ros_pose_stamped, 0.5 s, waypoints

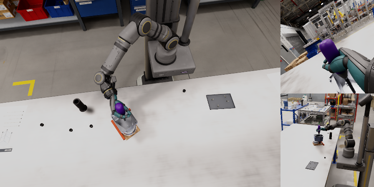R 503 -267 205, 45 85 -25, 88 -47 -2, 0, tips 13 39 103, 18 53 104, 3 42 104. Base. Camera 752 -216 870, -46 1 -89, 11 99 -4
pose: {position: {x: 0.5033, y: -0.2674, z: 0.2054}, orientation: {x: -0.683, y: -0.399, z: -0.520, w: 0.322}}
gripper: {position: 0.0000}
thumb: {thumb_x: 0.0135, thumb_y: 0.0389, thumb_z: 0.1031}
index: {index_x: 0.0179, index_y: 0.0528, index_z: 0.1035}
middle: {middle_x: 0.0031, middle_y: 0.0416, middle_z: 0.1038}
base: {forward: 0.0000, left: 0.0000, turn_left: 0.000}

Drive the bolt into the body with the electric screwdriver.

pose: {position: {x: 0.5028, y: -0.2676, z: 0.2078}, orientation: {x: -0.682, y: -0.397, z: -0.522, w: 0.324}}
gripper: {position: 0.0003}
thumb: {thumb_x: 0.0124, thumb_y: 0.0433, thumb_z: 0.1011}
index: {index_x: 0.0178, index_y: 0.0511, index_z: 0.1029}
middle: {middle_x: 0.0037, middle_y: 0.0392, middle_z: 0.1029}
